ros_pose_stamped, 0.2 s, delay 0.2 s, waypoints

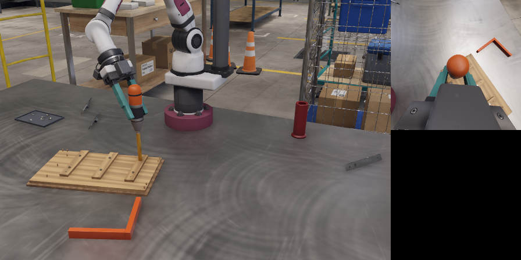R 352 22 926, 20 56 -80, 94 -34 0, 34. Camera 1176 582 1318, -82 -39 -41, -42 91 -1
pose: {position: {x: 0.3519, y: 0.0221, z: 0.9256}, orientation: {x: -0.778, y: -0.545, z: -0.256, w: 0.182}}
gripper: {position: 0.0344}

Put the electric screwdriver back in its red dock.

pose: {position: {x: 0.3561, y: 0.0221, z: 0.9254}, orientation: {x: -0.781, y: -0.541, z: -0.246, w: 0.192}}
gripper: {position: 0.0000}
